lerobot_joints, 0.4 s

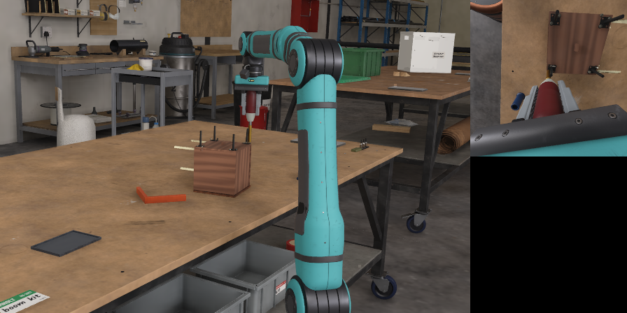R joints 44 6 86 0 88 20, 538 -454 265, 0 0 -100, 90 44 0, 35. Base. Camera -501 1337 555, 51 -83 -21, -85 -53 3
{"j1.pos": 43.5, "j2.pos": 5.9, "j3.pos": 86.2, "j4.pos": 0.1, "j5.pos": 87.8, "j6.pos": 20.2, "grip.pos": 32, "forward.pos": 0.0, "left.pos": 0.0, "turn_left.pos": 0.0}

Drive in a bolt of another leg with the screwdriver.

{"j1.pos": 43.6, "j2.pos": 5.9, "j3.pos": 86.2, "j4.pos": 0.1, "j5.pos": 87.8, "j6.pos": 20.2, "grip.pos": 0, "forward.pos": 0.0, "left.pos": 0.2, "turn_left.pos": 0.0}
